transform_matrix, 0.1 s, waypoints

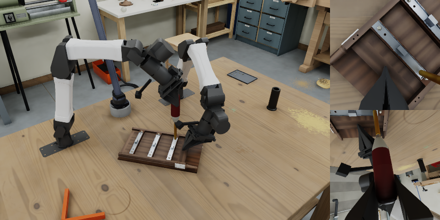R 344 70 210, 43 56 -71, -80 60 0, 35. L 411 62 30, -11 -40 -91, -97 26 0, 0. Camera 1027 -464 782, -67 47 -58, 59 81 -2
right matrix: -0.422 -0.800 0.427 0.344 -0.568 0.600 0.563 0.070 -0.707 -0.005 -0.707 0.210; gripper: 0.035
left matrix: -0.234 -0.966 -0.109 0.411 -0.882 0.258 -0.395 0.062 0.410 0.004 -0.912 0.030; gripper: 0.000

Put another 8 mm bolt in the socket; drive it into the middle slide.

right matrix: -0.421 -0.800 0.427 0.346 -0.570 0.599 0.562 0.071 -0.706 -0.007 -0.708 0.219; gripper: 0.030
left matrix: -0.248 -0.963 -0.109 0.411 -0.877 0.271 -0.397 0.062 0.412 -0.003 -0.911 0.030
